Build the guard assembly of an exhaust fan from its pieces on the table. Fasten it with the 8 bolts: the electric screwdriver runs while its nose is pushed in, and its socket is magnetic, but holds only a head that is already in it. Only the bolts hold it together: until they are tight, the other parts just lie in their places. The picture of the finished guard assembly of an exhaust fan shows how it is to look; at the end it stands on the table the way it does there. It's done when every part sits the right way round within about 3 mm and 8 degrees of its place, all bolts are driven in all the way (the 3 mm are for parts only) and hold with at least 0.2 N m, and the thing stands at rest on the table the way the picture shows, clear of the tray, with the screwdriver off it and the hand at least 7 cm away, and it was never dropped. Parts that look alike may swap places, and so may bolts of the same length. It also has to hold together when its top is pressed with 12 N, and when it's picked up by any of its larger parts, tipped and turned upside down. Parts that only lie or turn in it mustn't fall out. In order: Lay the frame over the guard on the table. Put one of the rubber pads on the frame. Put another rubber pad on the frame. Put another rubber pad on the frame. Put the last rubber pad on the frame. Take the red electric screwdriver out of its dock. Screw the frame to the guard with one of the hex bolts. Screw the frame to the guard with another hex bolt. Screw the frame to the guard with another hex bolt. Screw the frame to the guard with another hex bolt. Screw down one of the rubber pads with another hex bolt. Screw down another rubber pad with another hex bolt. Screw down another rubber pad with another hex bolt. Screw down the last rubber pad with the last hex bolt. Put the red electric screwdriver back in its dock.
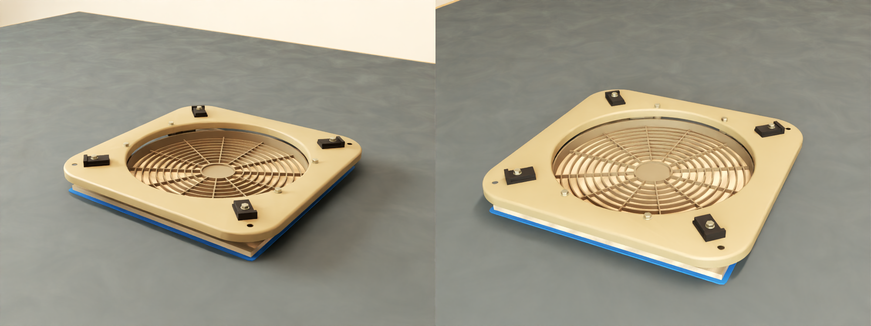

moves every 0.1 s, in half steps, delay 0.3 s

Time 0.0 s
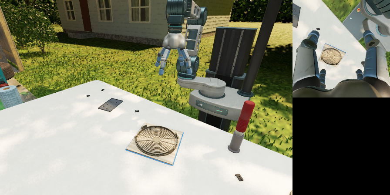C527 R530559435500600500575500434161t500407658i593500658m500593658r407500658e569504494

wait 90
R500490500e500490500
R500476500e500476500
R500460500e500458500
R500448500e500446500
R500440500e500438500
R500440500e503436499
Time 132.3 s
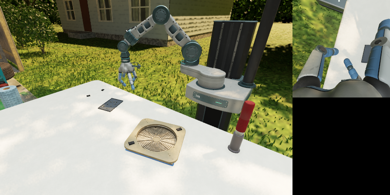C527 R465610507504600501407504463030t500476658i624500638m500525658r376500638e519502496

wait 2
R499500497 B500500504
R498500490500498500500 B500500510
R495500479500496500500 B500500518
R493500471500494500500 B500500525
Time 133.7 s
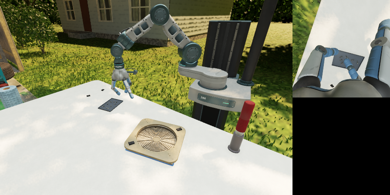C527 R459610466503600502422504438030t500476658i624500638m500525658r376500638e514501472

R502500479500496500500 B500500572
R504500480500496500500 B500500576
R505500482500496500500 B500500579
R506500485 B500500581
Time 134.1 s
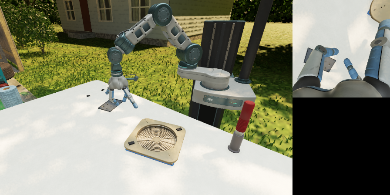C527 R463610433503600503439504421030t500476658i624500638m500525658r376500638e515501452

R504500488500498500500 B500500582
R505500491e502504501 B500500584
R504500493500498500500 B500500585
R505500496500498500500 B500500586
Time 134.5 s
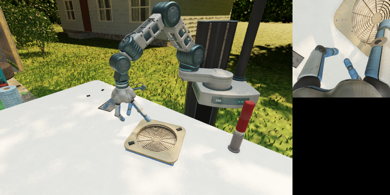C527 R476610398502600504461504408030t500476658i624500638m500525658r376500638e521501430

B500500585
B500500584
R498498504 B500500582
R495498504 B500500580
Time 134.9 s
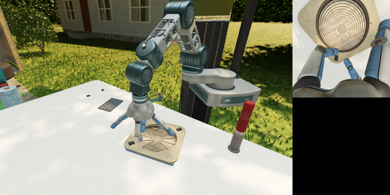C527 R499610368501600504487504401030t500476658i624500638m500525658r376500638e533502411

R493500505500502500500 B500500578
R492500507 B500500575
R489500508500504500500 B500500571
R486500509 B500500566
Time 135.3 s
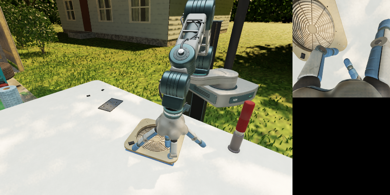C527 R524610347500600504511504401030t500476658i624500638m500525658r376500638e547502397

R485500508500504500500 B500500562
R482500508500504500500 B500500557
R480498508500504500500 B500500552
R477498508500504500500 B500500546
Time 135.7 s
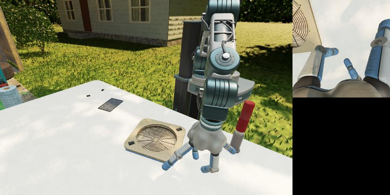C527 R547610335499600504529504404030t500476658i624500638m500525658r376500638e561502389

R476500507500506500500 B500500540
R475500509500506500500 B500500534
R473500508500506500500 B500500527
R471500507500506500500 B500500521
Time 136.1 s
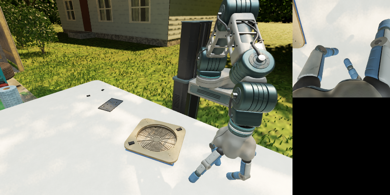C527 R562610331499600504539504408030t500476658i624500638m500525658r376500638e570502385

R471500507500506500500 B500500514
R471500507500506500500 B500500508
R470500509500506500500 B497500502
R473500508500506500500 B489500500
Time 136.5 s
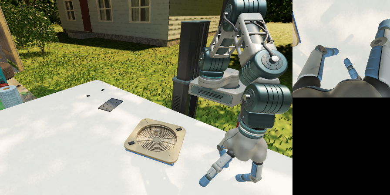C527 R565610330499600504541504409030t500476658i624500638m500525658r376500638e573502384

R478498507 B477500499
R486498506498502499500 B465500499
B454500500
R499500502 B446500500
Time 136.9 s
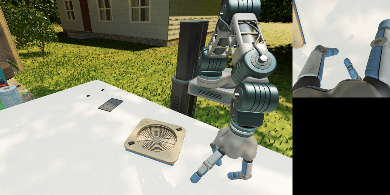C527 R557610334499600504539505408030t500476658i624500638m500525658r376500638e567502388

B440500500
B437500500
B436500500
B438500500
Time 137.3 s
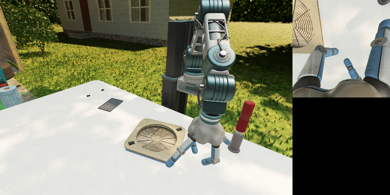C527 R539610349499600504538504408030t500476658i624500638m500525658r376500638e549502403

B442500501
B448500501
R503500499 B457500500
B467500500
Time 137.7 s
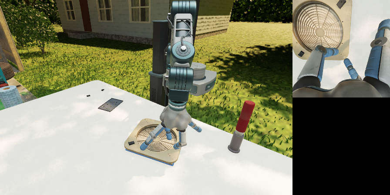C527 R521610364499600504538504408030t500476658i624500638m500525658r376500638e533502417

B479500500
hold
R498500499 B499500494
R487500502501504503500 B500500483
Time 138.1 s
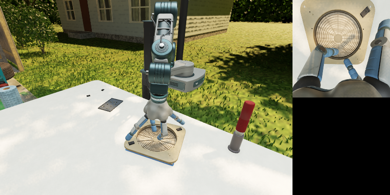C527 R507610376499600503538504408030t500476658i624500638m500525658r376500638e517502430

R465500511500508500500 B500500468
R449500518500512500500 B501500456
R448500522500512500500 B501500446
R454500523500510500500 B500500439
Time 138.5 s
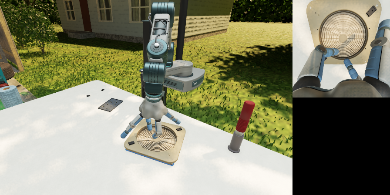C527 R498610379499600504532504405030t500476658i624500638m500525658r376500638e511502432

R459498521500508500500 B500500431
R467500519500508500500 B500500426
R477500517500506500500 B500500424
R485500515500504500500e492504514 B500500424
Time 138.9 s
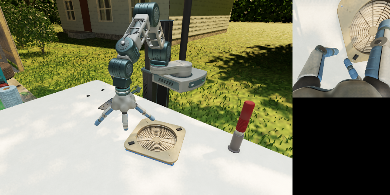C527 R470610393500600504510504401030t500476658i624500638m500525658r376500638e498502440

B500500425
B500500428
R506500494 B500500434
R510500485500496500500 B500500442
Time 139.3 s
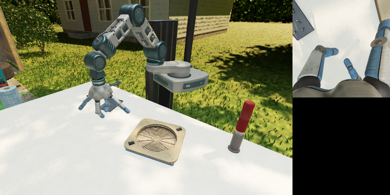C527 R438610420501600504480504402030t500476658i624500638m500525658r376500638e478502459

R518500475500494500500 B500500451
R522500467500492500500 B500500462
R525500461500490500500 B500500475
R529498454500488500500 B500500488
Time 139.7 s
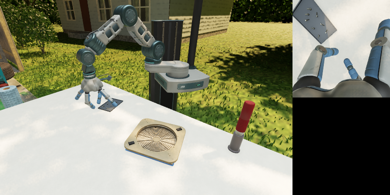C527 R426610437502600504466504406030t500476658i624500638m500525658r376500638e472502469

R530498452500488500500
R527500458500490500500
R517500473
R509500487500498500500
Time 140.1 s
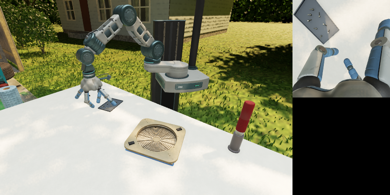C527 R427610436502600504467504406030t500476658i624500638m500525658r376500638e471502471

R504500493
hold
R500500500
hold
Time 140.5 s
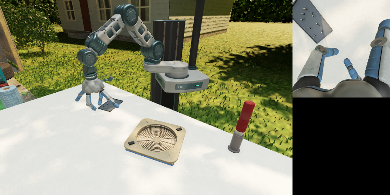C527 R430610431502600504470504405030t500476658i624500638m500525658r376500638e472502467

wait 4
R494502511500504500500
R486504531500510500500
R474506554499518502500
R466504573499524502500
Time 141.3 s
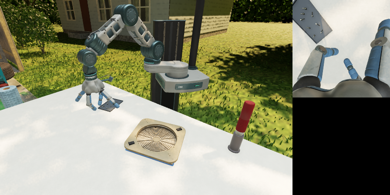C527 R430610431502600504470504405030t500476658i624500638m500525658r376500638e472502467

R461504581499528502500
R458502587499530502500
R459504585499532502500
R460506583499532502500
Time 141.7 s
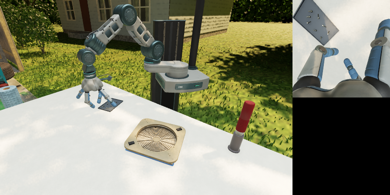C527 R425611441501600503460503409030t500476658i624500638m500525658r376500638e470501472

R460508583500530500500
R459504582500530500500
R457502586499532502500e482512551
R457500586499532502500
